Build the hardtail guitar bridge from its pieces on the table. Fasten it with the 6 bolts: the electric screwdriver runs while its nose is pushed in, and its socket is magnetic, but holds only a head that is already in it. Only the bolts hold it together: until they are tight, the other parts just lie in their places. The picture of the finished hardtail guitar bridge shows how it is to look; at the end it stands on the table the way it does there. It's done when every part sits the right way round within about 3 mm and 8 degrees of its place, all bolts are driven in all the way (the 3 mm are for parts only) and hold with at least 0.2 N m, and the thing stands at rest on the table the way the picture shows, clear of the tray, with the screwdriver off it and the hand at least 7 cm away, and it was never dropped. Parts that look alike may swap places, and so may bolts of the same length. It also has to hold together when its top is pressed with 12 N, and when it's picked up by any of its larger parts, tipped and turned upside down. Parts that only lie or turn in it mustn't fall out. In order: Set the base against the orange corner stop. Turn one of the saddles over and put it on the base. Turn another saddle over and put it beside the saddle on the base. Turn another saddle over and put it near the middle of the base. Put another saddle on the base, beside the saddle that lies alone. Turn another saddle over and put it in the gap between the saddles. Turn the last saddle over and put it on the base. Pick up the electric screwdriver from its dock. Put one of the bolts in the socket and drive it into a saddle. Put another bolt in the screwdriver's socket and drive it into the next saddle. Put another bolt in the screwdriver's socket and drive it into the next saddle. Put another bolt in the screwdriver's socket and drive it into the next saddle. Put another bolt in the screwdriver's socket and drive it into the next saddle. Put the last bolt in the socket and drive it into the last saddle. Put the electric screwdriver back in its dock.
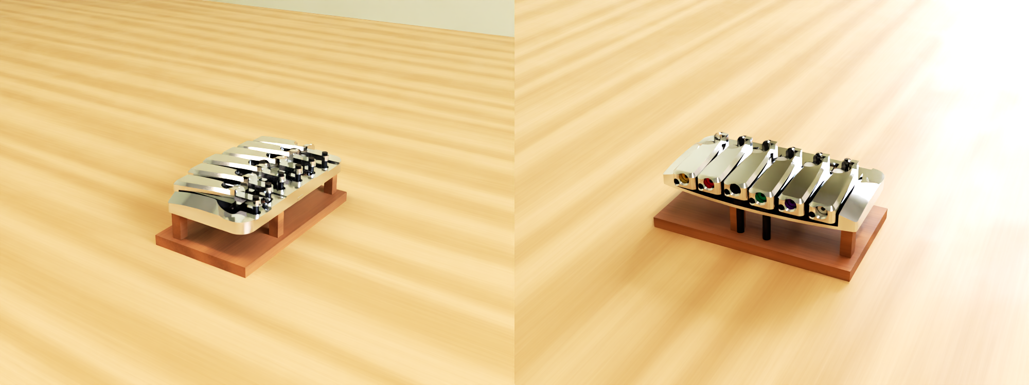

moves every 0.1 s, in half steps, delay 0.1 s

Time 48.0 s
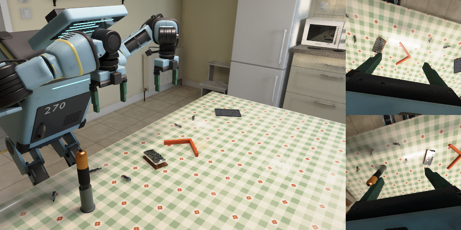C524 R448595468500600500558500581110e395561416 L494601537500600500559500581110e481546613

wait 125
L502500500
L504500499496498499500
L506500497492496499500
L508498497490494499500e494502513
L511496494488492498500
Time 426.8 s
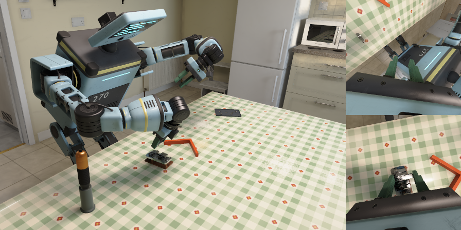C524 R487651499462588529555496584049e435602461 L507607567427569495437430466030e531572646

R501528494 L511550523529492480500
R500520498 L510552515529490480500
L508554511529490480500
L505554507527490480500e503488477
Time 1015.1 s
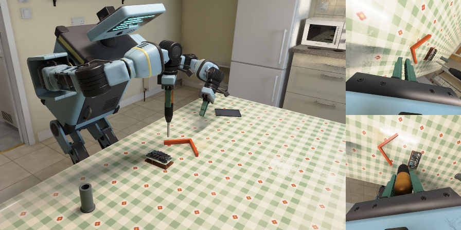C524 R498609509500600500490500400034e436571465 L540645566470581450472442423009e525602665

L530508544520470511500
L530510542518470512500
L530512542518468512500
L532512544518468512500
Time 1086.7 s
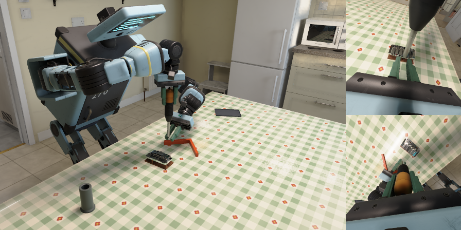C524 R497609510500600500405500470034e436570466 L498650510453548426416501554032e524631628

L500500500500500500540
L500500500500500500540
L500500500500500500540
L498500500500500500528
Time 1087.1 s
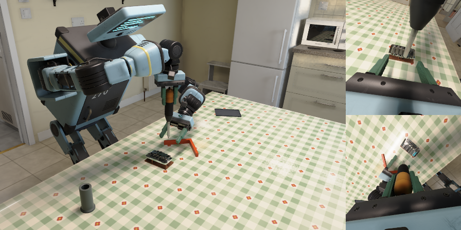C524 R497609510500600500405500470034e437570466 L498650510453548426416501554096e524631628

hold
hold
hold
R496500499500498500500
R491502495500494500500 L500502500
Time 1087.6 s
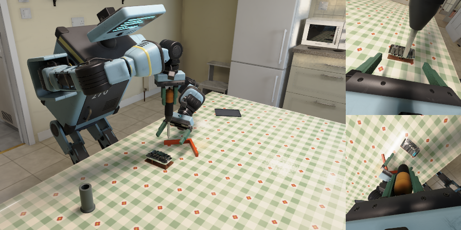C524 R497609510500600500405500469034e436570466 L498650511453548426416501554110e524631628

R486502490500488500500 L500506500
R484502488500480500500 L500508498
R484502488500472500500 L497508494
R482502488500466500500 L492508489
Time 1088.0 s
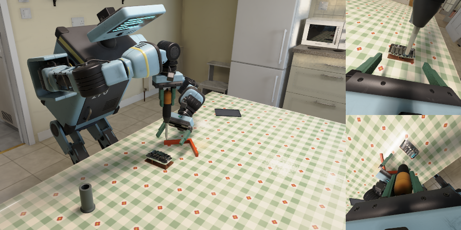C524 R494610508500600500410500456034e434571463 L498652510453548426416501554110e524631628

R482502486500464500500 L490508483
R482504486500464500500 L487508478502500500500
R484504488500464500500 L484508474
R482504488500464500500e482500486 L484506472
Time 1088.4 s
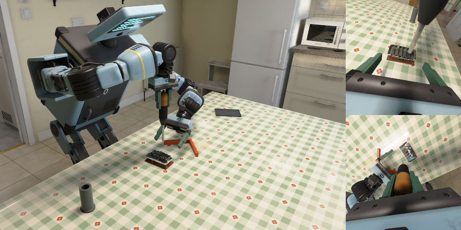C524 R490611505500600500426500433034e430573460 L495653505453549426416500554110e523633623

R482504488500464500500e478488487 L482508470502500498500
R482504488500464500500e478488487 L481508468e493500465
R482502488500464500500 L481508468
R482506486500464500500 L484514474
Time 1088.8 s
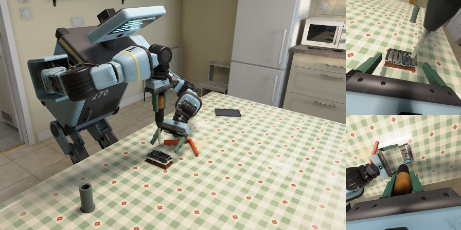C524 R487612502501600500444500417034e426572457 L492654499454550427416501554110e522633616

R482510486500464502500 L485520480502500500500
R482506488500464500500 L490516483
R484506490500464500500 L492518487
R484508490500464500500 L495518493
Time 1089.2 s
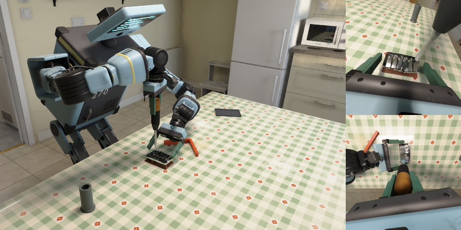C524 R483614499501600500472500404034e423574454 L489659495454550427416501554110e520635612

R486512490500470500500 L497514496
R486520490500476500500 L498512498
R491524493500486500500 L498508498
R496522499 L498506498
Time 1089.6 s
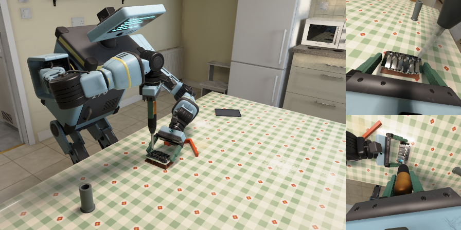C524 R481619497501600500490500401034e420578452 L488662494454550427416501554110e519636611

R498514500
R500504500500500500500
hold
hold
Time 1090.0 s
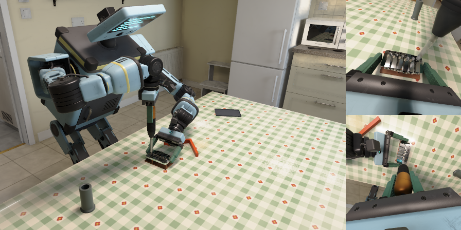C524 R480621497501600500490500401034e420579451 L488662494454550427416501554110e518637611

L500500500500500500489
hold
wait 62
R498500500
R498502500
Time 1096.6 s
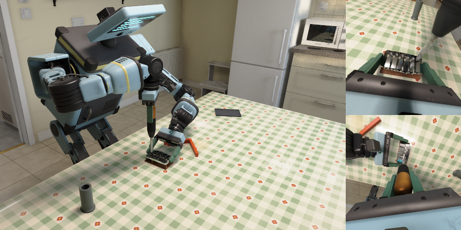C524 R480621497501600500490500401034e420579451 L488662494454550427416501554104e519637611

R500502500
R500502500
R500502500
R500502500
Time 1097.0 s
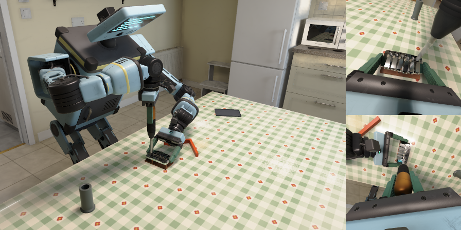C524 R480622497501600500490500401034e419579451 L488662494454550427416501554104e519637611

R500502502
R500502502
R500502502
R500502500
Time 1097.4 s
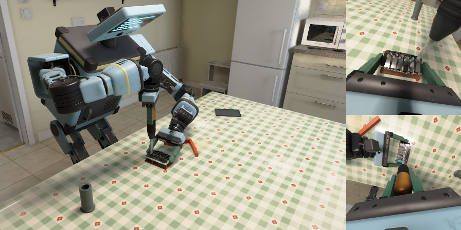C524 R481623497501600500490500401034e420580451 L488662494454550427416501554104e518636611

R500498500
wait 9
R498498500
R498498498
R498498498
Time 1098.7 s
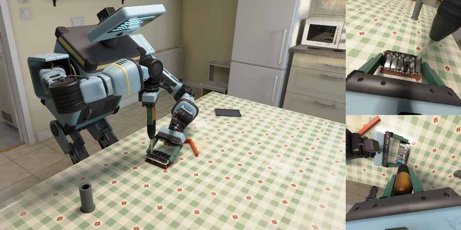C524 R480623497501600500490500401034e419580451 L488662494454550427416501554104e519637611

R498500500
hold
hold
hold
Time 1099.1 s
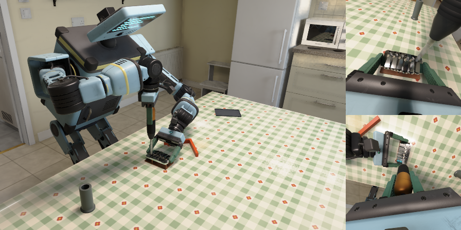C524 R480623497501600500490500401034e419580451 L488662494454550427416501554104e518637611

hold
R500500498
R502498498
hold
R502498500
hold
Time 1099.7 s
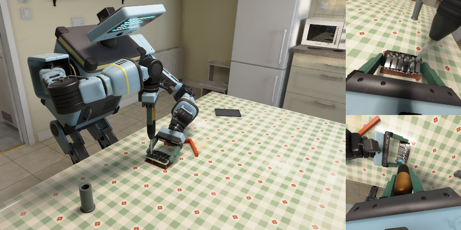C524 R480623497501600501490501401034e419580451 L488662494454550427416501554104e518637611

R502498498
R500498500
hold
R498500502
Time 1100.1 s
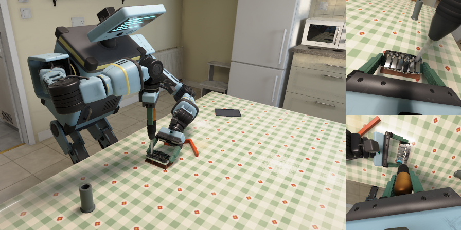C524 R481623497501600500490500401034e419580451 L488662494454550427416501554104e518637611

hold
hold
hold
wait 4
Re513560504
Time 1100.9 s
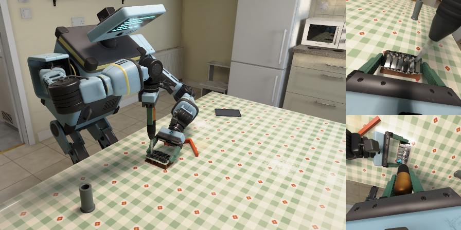C524 R481623497501600500490500401034e419580451 L488662494454550427416501554104e518637611

hold
hold
R498502500
R498504500
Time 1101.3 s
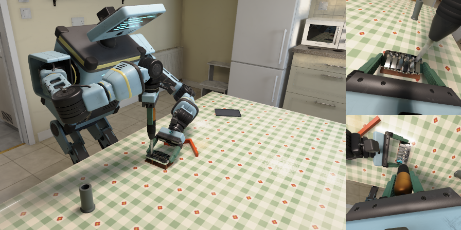C524 R480623497501600500490500401034e421588452 L488662494454550427416501554104e518636611

R498508498
hold
R500506500
R500508500
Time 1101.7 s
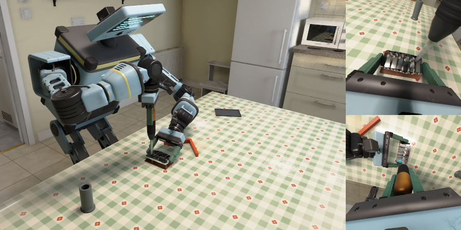C524 R480623497501600500490500401034e421588451 L488662494454550427416501554104e518636611

hold
hold
R500508500
hold
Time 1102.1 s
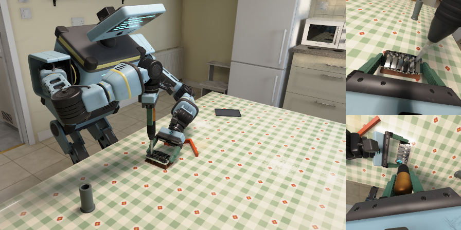C524 R480624497501600500490500401034e421588451 L488662494454550427416501554104e518636611

hold
R498508500
hold
R496508503498500498500
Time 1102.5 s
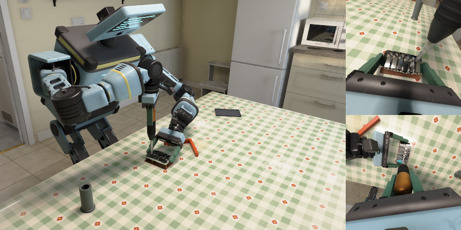C524 R480624497501600500490500401034e421588451 L488662494454550427416501554104e518636611

R496508503
R496508503497500496500
R494508503497500496500
R494508503497500496500
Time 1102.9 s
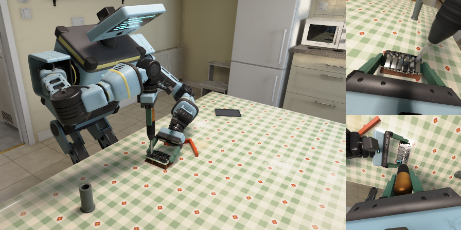C524 R479624498504600498490499401034e420588451 L488662494454550427416501554104e518636611

R496510503497500496500
R496510503
R494508503497500496500
R494508503497500496500
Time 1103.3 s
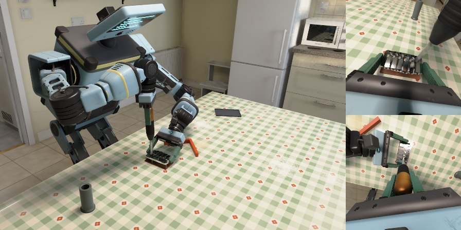C524 R478624499507600496490497401034e419588451 L488662494454550427416501554104e518636611

R494508503497500496500
R496510503
R496510503498500498500
R494508503497500496500
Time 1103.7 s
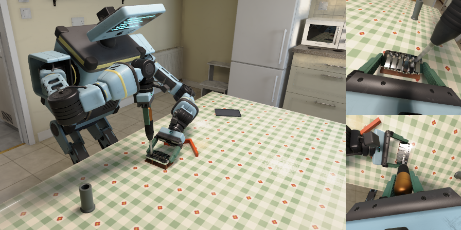C524 R477625499509599494490495401034e419588450 L488662494454550427416501554104e518636611

hold
R498510500
hold
R500508500
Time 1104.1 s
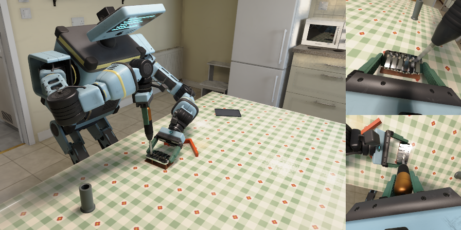C524 R477625499511599494490495401034e418588450 L488662494454550427416501554104e518636611

hold
hold
hold
hold
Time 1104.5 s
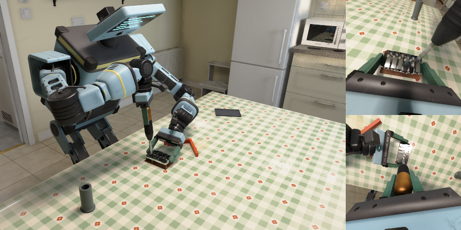C524 R477625499511599494490495401034e418588450 L488662494454550427416501554104e518636611

hold
R500510498
hold
hold
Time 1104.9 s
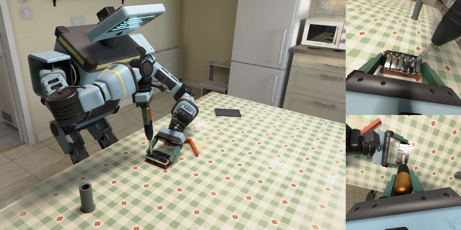C524 R477625499511599494491495401034e418588450 L488662494454550427416501554104e518636611

R500508500
hold
hold
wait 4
Re516578514
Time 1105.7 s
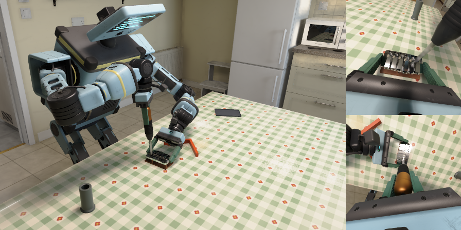C524 R477625499511599494490495401034e418588450 L488662494454550427416501554104e518636611

hold
hold
R500506500500500500500
R498504502e495490497
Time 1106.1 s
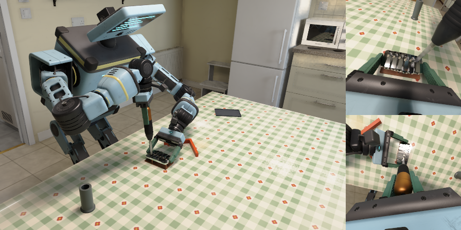C524 R477625499511599494490495401034e420598452 L488662494454550427416501554104e518636611

R496500503498500498500e495480495
R494498503e493480493
R494498503500500498500e493482495
R496500503500500498500e493482495
